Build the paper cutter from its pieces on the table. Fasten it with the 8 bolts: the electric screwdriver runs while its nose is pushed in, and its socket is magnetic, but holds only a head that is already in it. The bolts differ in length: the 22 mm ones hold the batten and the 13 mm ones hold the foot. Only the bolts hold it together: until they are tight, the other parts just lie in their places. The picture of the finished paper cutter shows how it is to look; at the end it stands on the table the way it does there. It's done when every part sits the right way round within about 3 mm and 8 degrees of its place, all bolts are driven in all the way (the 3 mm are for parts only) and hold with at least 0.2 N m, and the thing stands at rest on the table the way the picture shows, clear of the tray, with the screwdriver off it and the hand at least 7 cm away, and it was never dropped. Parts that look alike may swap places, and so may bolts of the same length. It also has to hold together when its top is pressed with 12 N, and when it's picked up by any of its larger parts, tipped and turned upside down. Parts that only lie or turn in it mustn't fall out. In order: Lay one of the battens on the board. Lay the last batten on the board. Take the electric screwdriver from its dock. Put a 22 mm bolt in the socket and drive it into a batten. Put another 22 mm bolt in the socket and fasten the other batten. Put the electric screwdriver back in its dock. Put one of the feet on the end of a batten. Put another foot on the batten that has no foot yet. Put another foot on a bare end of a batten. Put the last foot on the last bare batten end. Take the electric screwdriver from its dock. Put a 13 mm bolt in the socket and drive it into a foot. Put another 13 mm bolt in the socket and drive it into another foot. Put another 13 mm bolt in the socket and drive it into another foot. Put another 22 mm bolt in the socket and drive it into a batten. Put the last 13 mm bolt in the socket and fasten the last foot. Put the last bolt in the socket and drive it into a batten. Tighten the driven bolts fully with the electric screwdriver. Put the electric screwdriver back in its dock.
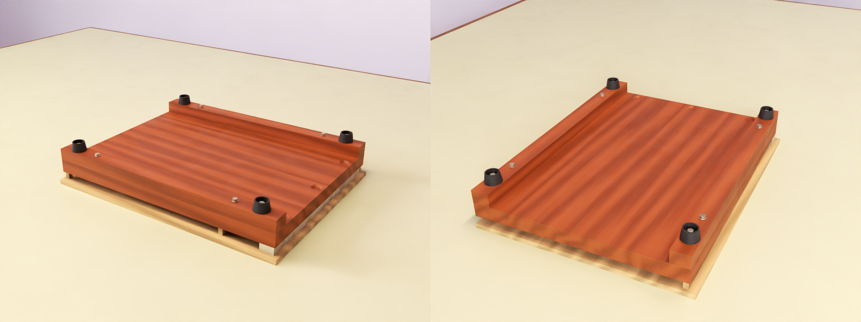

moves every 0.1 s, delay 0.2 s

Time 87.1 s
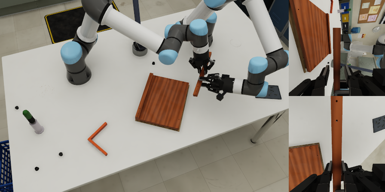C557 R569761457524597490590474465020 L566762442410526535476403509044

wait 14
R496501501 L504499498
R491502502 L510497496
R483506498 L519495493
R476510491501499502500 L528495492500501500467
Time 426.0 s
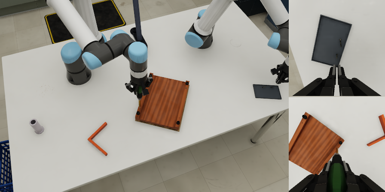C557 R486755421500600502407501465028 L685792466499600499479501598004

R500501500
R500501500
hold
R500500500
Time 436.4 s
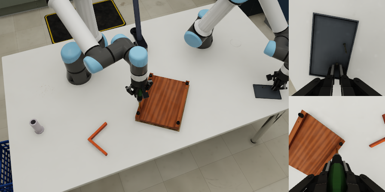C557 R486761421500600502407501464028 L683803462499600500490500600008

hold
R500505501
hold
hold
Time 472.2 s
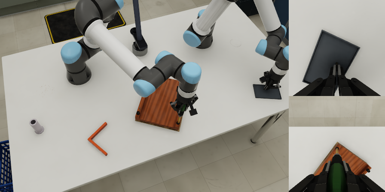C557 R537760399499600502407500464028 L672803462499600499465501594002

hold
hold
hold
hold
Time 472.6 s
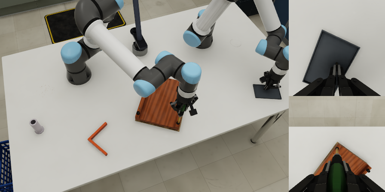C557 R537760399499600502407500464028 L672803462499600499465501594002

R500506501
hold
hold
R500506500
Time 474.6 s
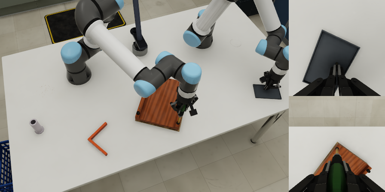C557 R537761399499600502407500464028 L672803462499600499465501594002

hold
hold
R500506500
hold
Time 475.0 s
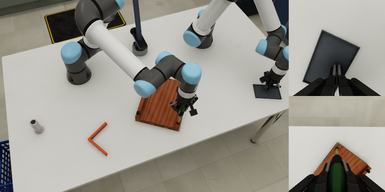C557 R537761399499600502407500464028 L672803462499600499465501594002

hold
hold
hold
hold
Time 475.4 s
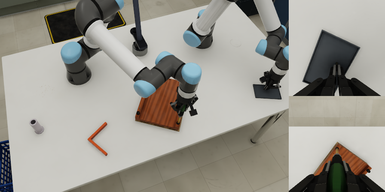C557 R537761399499600502407500464028 L672803462499600499465501594002

hold
hold
hold
L500501500500500500514
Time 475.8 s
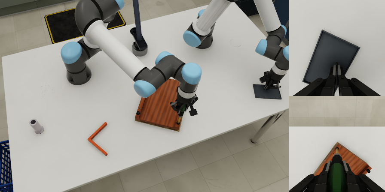C557 R537761399499600502407500464028 L672803462499600499465501594002

L500501500500500500504
hold
hold
hold
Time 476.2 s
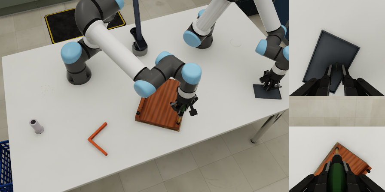C557 R537761399499600502407500464028 L672803463499600499465500594012

hold
hold
hold
hold
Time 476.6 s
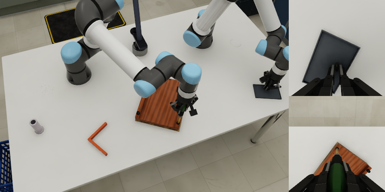C557 R537761399499600502407500464028 L672803462499600499465501594010

hold
hold
hold
hold
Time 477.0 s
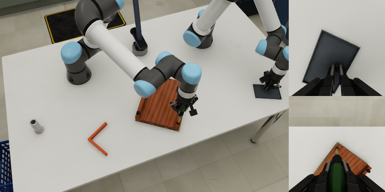C557 R537761399499600502407500464028 L672803462499600499465501594010

hold
L500498500
L502487500
L504474501
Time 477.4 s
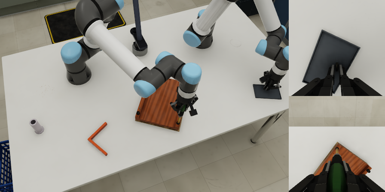C557 R537761399499600502407500464028 L672803462499600499465501594010

L503474501
L502481501
L501490501
hold
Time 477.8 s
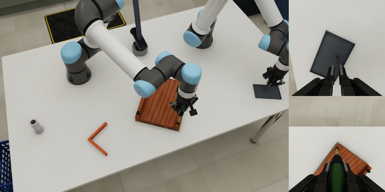C557 R537761399499600502407500464028 L673794463499600499465501594010

hold
hold
hold
hold
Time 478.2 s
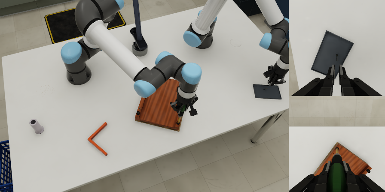C557 R537761399499600502407500464028 L673792463499600499465501594010

hold
hold
hold
hold
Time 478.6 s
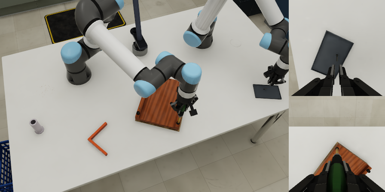C557 R537761399499600502407500464028 L673792463499600499465501594010

hold
hold
hold
hold
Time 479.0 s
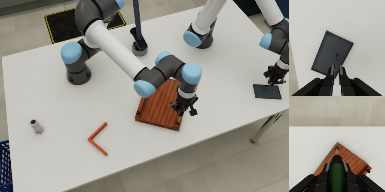C557 R537761399499600502407500464028 L673792463499600499465501594010

hold
hold
hold
hold
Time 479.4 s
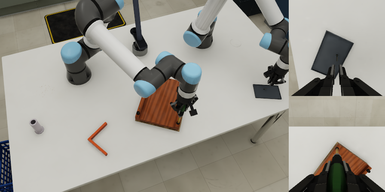C557 R537761399499600502407500464028 L673792463499600499465501594010

hold
hold
hold
hold
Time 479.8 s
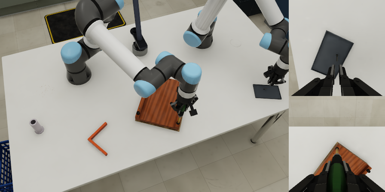C557 R537761399499600502407500464028 L673792463499600499465501594010

hold
hold
hold
hold
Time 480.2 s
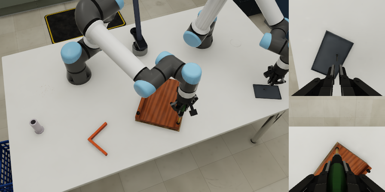C557 R537761399499600502407500464028 L673792463499600499465501594010

hold
hold
hold
hold
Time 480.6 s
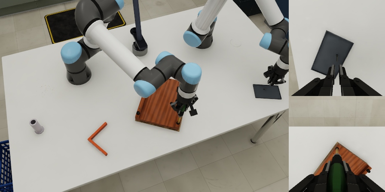C557 R537761399499600502407500464028 L673792463499600499465501594010

hold
hold
hold
hold
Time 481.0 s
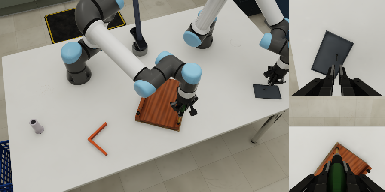C557 R537761399499600502407500464028 L673792463499600499465501594010

hold
hold
hold
hold
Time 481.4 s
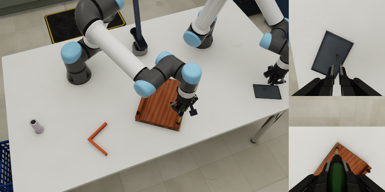C557 R537761399499600502407500464028 L673792463499600499465501594010

hold
hold
hold
hold
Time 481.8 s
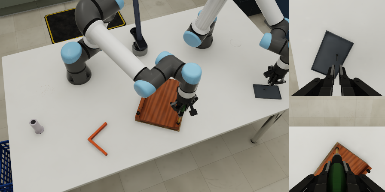C557 R537761399499600502407500464028 L673792463499600499465501594010

hold
hold
hold
hold
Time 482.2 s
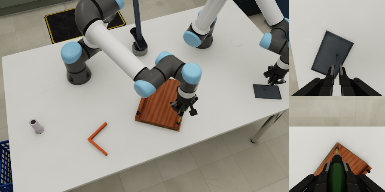C557 R537761399499600502407500464028 L673792463499600499465501594010

hold
hold
L500500500500500500503
L499507500
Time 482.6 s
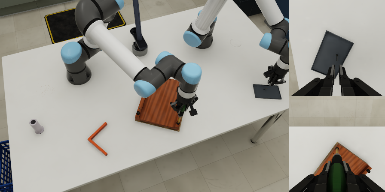C557 R537761399499600502407500464028 L673792463499600499465501594010

L497518499500500500495
L496522499
L497518499
L498513500
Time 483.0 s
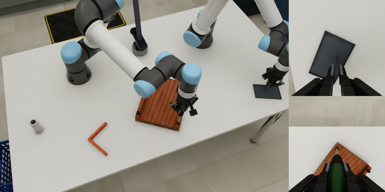C557 R537761399499600502407500464028 L672797463499600499465500594007

L499509500
L500506500
L500504500
L500503500
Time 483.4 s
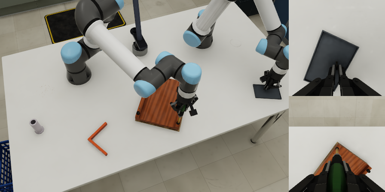C557 R537761399499600502407500464028 L672802462499600499465501594007

L500502500500500500493
hold
hold
hold
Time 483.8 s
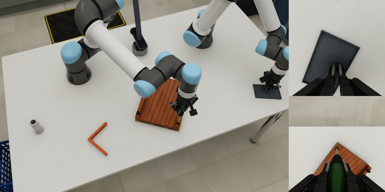C557 R537761399499600502407500464028 L672803463499600499465500594002

hold
hold
hold
hold
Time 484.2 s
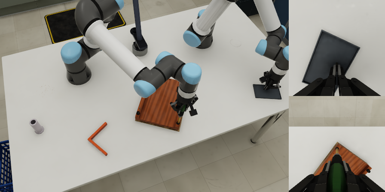C557 R537761399499600502407500464028 L672803463499600499465501594002

hold
hold
hold
hold
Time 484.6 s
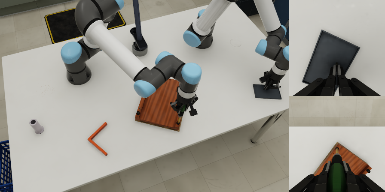C557 R537761399499600502407500464028 L672803463499600499465501594002

hold
hold
hold
hold
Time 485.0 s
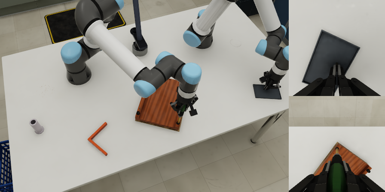C557 R537761399499600502407500464028 L672803463499600499465501594002

hold
hold
hold
hold
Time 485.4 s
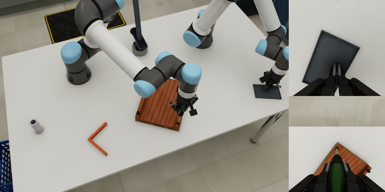C557 R537761399499600502407500464028 L672803463499600499465501594002

R500505501 L500498500
R500502500 L500493500
R500496500 L497484500
R501490501 L492475501499500502500
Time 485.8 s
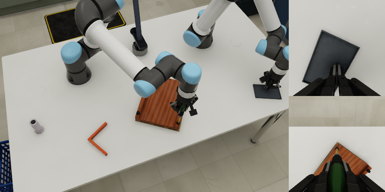C557 R537761399499600501407500464028 L672803463499600499465501594002

R503481506500501499500 L483471502498500505500
R506469513501502496500 L469475503498500508500
R509470520503504493500 L457481504497500511500
R511481528505506490500 L450486504496500514500
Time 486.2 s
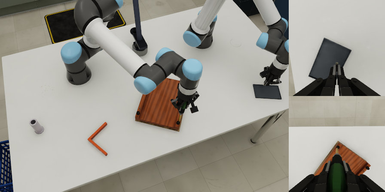C557 R538755401501600502406501465028 L666792463495600497465501594002

R511490533506507487500 L447489505495500515500
R510493533507508485500 L447494505494500516500
R509496535508509484500 L447496505494500517500
R508501536509510484500 L449498506495500517500
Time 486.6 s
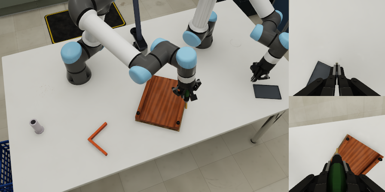C557 R542747414517598508405519475028 L644786465476597490465501594002

R509505535510510484500 L448499506494500517500
R509509532511509483500 L446501505494500516500
R511510533511508484500 L446502505495500515500
R514511535511508485500 L449502506496500513500
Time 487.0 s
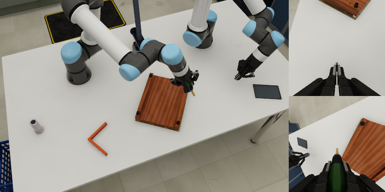C557 R546748429541590517410542493028 L621785467454587482464501593002

R517511536510507487500 L454502504497500509500
R518511536509505488500 L459502501498500506500
R518511532507504491500 L469502499
R518512525505502494500 L481503498
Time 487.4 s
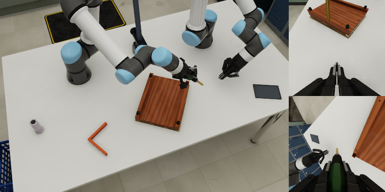C557 R553753444560576523420560511028 L600786468442578477464500593002

R515509518503501497500 L490502498
R510506511
R506503505
R502502502500500499500
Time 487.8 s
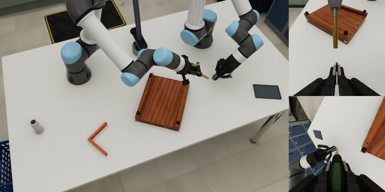C557 R559757455566570526425564517028 L592787468440577477464500593002

L500500500
hold
hold
hold
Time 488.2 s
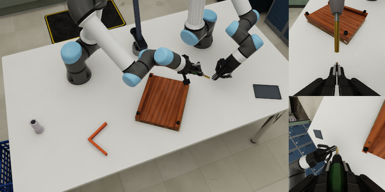C557 R560758455567570526426565517028 L592787468440577477464500593002

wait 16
R502501501
R507504503
R511507504
R509507504
R506505503
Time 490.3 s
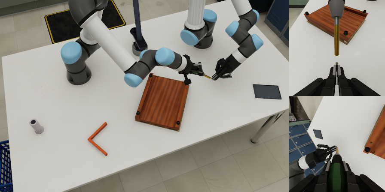C557 R563759456567570526426565517028 L592787468440577477464500593002

R504502502
R502502501
hold
R500500500
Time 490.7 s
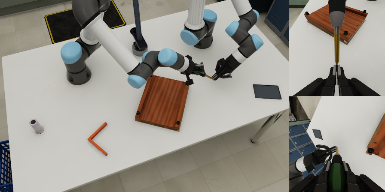C557 R565762457567570526426565517028 L592787468440577477464500593002

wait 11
R500500500
R501500500
R502501500
hold
